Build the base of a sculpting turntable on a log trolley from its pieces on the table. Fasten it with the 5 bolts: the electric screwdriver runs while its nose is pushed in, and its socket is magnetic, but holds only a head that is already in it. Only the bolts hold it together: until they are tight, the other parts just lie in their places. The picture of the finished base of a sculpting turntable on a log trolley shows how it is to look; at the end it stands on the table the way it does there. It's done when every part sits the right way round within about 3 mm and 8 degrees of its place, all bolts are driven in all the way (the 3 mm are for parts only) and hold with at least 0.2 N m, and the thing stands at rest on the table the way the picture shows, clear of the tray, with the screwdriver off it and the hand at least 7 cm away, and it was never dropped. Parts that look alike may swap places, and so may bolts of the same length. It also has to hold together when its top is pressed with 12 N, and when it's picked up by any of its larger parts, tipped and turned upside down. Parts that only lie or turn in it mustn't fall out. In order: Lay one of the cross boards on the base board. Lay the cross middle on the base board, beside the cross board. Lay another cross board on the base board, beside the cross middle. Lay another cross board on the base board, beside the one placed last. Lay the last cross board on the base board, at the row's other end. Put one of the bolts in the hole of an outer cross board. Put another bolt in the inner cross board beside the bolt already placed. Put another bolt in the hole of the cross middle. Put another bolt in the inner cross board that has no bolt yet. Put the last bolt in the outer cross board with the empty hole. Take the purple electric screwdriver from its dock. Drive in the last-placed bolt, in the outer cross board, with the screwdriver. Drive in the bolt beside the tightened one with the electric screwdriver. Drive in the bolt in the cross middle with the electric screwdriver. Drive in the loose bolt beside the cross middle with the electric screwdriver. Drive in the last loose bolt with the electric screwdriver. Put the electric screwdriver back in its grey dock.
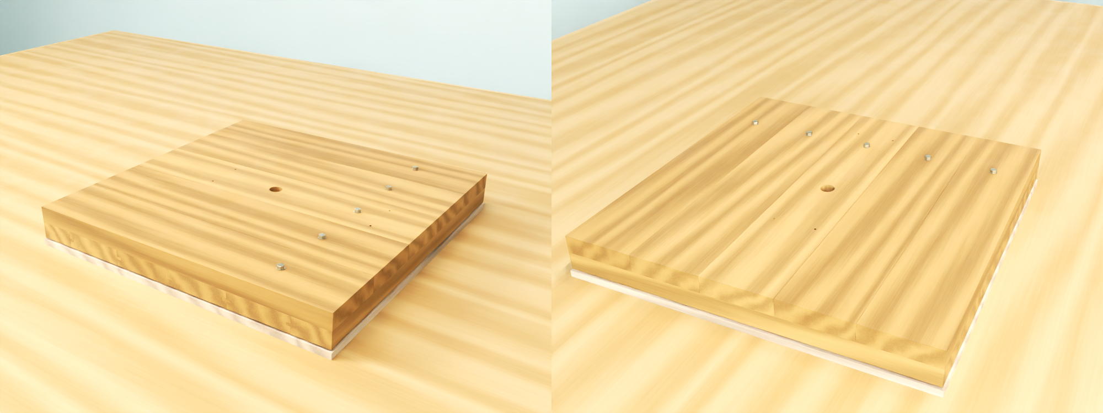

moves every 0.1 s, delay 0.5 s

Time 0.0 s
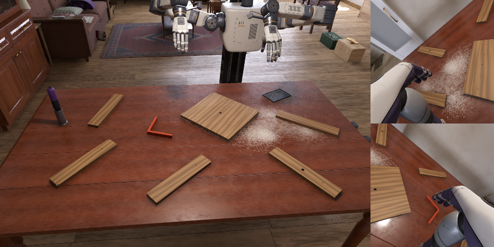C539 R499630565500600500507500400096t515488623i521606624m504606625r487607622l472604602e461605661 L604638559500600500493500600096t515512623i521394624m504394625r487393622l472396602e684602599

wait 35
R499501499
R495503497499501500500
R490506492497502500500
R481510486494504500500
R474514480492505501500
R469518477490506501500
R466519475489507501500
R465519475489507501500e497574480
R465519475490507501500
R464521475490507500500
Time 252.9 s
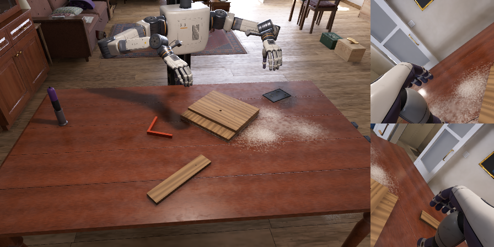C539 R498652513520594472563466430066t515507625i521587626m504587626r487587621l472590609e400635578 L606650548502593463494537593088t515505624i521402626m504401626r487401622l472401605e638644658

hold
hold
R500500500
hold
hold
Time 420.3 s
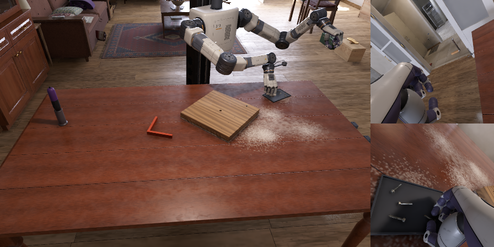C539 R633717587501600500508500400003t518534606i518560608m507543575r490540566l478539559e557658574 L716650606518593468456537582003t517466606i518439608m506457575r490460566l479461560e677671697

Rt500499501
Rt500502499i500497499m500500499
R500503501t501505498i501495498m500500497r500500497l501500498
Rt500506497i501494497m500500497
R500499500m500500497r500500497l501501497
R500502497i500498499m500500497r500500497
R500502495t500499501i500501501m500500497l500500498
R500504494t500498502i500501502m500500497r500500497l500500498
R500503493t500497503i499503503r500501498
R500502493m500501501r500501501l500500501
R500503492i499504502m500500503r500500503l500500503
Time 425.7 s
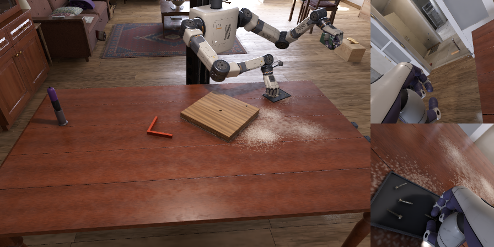C539 R633717584500600500531500405001t518535606i519559607m506542572r491540564l479539559e549668573 L716650606518593468456537582003t517466606i518439608m506457575r490460566l479461560e676671697

Rt500502499i500498499m500500497r500500497l501500497
Rt500502499i500498499m500500497r500500497
Rt500503499i500497499m500500497r500500497l500500498
Rt500502500i500498500m500500497r500501497l500500498
Rm500500497l500500498
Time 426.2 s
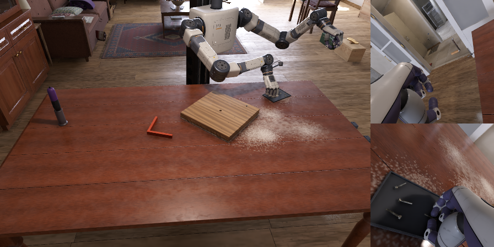C539 R633717584500600500531500405000t518539605i519557606m506543572r490540564l479539558e549668573 L716650606518593468456537582003t517466606i518439608m506457575r490460566l479461560e676671697

Rt500501500i500499500m500500497r500501498l500501498
R500501500m500501499r500501499l500501499
Rt500500501i500500501m500501501r500501501l500501501
Rt500499501m500500503r500500502l500500502
Rm500500504r500500503l500500503
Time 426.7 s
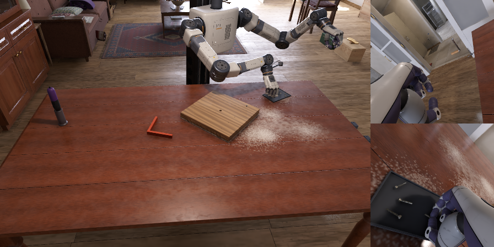C539 R633717584500600501531500405000t518541604i519554606m507543567r490540559l479539554e549668573 L716650606518593468456537582003t517466606i518439608m506457575r490460566l479461560e676671697

Rt500502499i500498499
Rm500500501
R500500500m500500499r500500499l501500499
Rt500503499i500497499
Rm500500498r499500498l500500498
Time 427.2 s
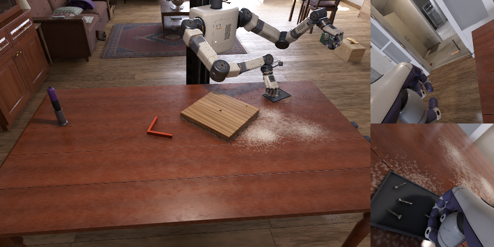C539 R633717584500600500531500405000t518540605i519554607m507544566r490542559l478540553e549668573 L716650606518593468456537582003t517466606i518439608m506457575r490460566l479461560e676671697

Rt501504498i501496498m500501498r499501498l500501498
Rt501505498i501495498m500500497r500501498
Rm500500497r500501498l500501498
Rt500505498m500501498r500501498
Ri501495497
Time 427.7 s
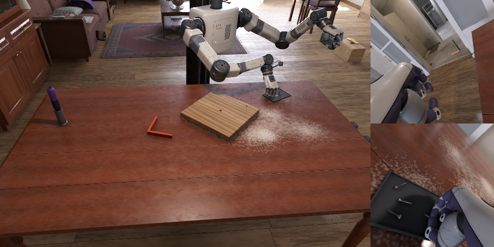C539 R633717584500600500531500405000t518541605i519554607m507544568r490541560l479540554e549668573 L716650606518593468456537582003t517466606i518439608m506457575r490460566l479461560e676671697

Rm500501499
Rt500503499i500497498
Rm500499502r500499501l501499501
Rm500499503r500499502l501499502e491574548
Rr500499502
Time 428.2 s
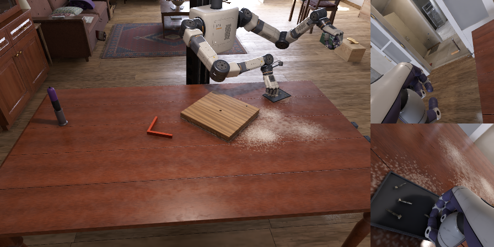C539 R633717584500600500531500405000t518541605i519554607m507544564r490543557l478542552e549668573 L716650606518593468456537582003t517466606i518439608m506457575r490460566l479461560e676671697

Ri501496498m500500502
hold
R500499499m500500499r500501499l500501499
R501498500i500497498
R501495500t500502499
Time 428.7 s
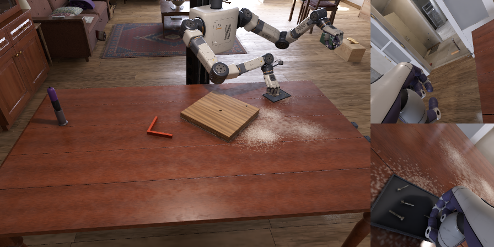C539 R635716585501600501533500406000t518541606i519554607m507544565r490542558l479541553e548673576 L716650606518593468456537582003t517466606i518439608m506457575r490460566l479461560e676671697

R500493500i500498499l500499501
R499493500t500501500m500500501r500499501
R499494500m500500502r500499502l501499502
R500496500m500500503r500499502
Rr500500502
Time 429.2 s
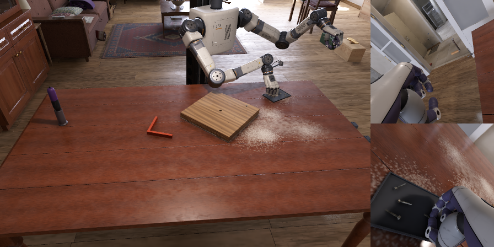C539 R633717584500600500531500405000t518541606i519554608m507544565r490542558l478541552e546686585 L716650606518593468456537582003t517466606i518439608m506457575r490460566l479461560e676671697

Rl500500501
Ri500499499m500500501r500500501
Rl500500501
Rm499500501r500499501
hold
